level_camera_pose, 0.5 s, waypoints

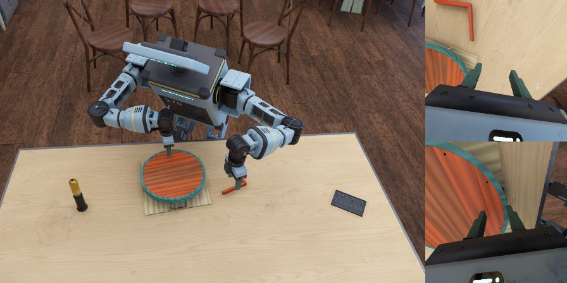R -182 1390 1299, 0 100 1, -22 -1 98, 44. L 121 1250 999, 0 100 0, 36 0 -93, 61. Base. Camera 1495, 2 71 70, 100 -3 0
R454848575500600501478499598044 L530813500500600500536500407061 B500500500

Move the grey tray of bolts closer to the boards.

R427831577501600500475500597044
